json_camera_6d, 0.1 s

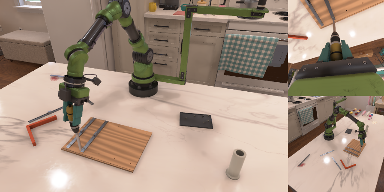R -248 81 723, -16 95 28, 85 28 -45, 35. Camera 632, -1 -84 -54
{"arm": {"position": [-0.248, 0.081, 0.723], "rotation": [0.504, -0.164, 0.848, 0.849, 0.276, -0.451], "gripper": 0.035}}

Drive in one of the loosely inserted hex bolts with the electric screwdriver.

{"arm": {"position": [-0.248, 0.081, 0.723], "rotation": [0.506, -0.163, 0.847, 0.848, 0.275, -0.453], "gripper": 0.025}}
